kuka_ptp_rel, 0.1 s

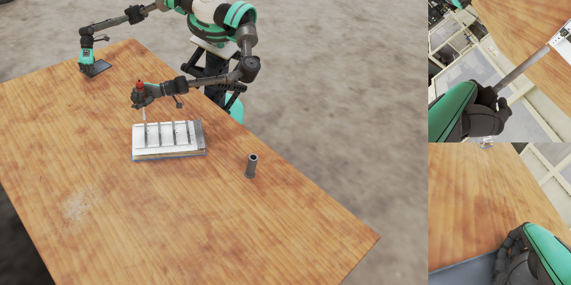R joints 52 50 -26 75 82 -65 -45, 630 -339 -1, 8 4 -100, 71 70 9, 0, tips 18 40 106, 19 53 108, 6 43 68, -9 41 60, -21 40 55. L joints 84 46 -67 77 108 -18 -128, 787 183 194, 99 -1 -11, 2 99 16, 0, tips 35 -64 103, 20 -38 67, 5 -36 68, -10 -33 63, -22 -31 61. Torso joints 152. Base. Camera 1405 1048 1115, -55 -39 -74, -63 77 6

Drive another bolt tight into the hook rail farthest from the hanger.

R: PTP_REL {A1 -0.53, A2 -0.74, A3 1.31, A4 -0.04, A5 -0.97, A6 -0.68, A7 -0.13}
L: PTP_REL {A1 -0.07, A2 -0.03, A3 0.05, A4 -0.05, A5 0.06, A6 -0.01, A7 -0.10}
L: SET_ring({ring_x 0.5, ring_y 0.1, ring_z -1.1})
